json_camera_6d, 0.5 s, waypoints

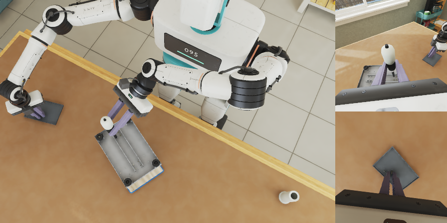R -554 14 1274, -1 34 94, 91 -38 14, 9. L -194 55 983, -60 69 40, -65 -71 26, 29. Base. Camera 1220, 0 -34 -94
{"right": {"position": [-0.554, 0.014, 1.274], "rotation": [-0.408, -0.859, 0.308, 0.913, -0.382, 0.144], "gripper": 0.009}, "left": {"position": [-0.194, 0.055, 0.983], "rotation": [-0.466, 0.106, -0.878, -0.652, -0.712, 0.260], "gripper": 0.029}, "base": [0.000, 0.000, 0.000]}

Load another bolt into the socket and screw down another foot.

{"right": {"position": [-0.554, 0.014, 1.275], "rotation": [-0.409, -0.859, 0.308, 0.912, -0.383, 0.145], "gripper": 0.007}, "left": {"position": [-0.194, 0.056, 0.985], "rotation": [-0.468, 0.108, -0.877, -0.652, -0.712, 0.261], "gripper": 0.000}, "base": [0.000, 0.000, 0.000]}
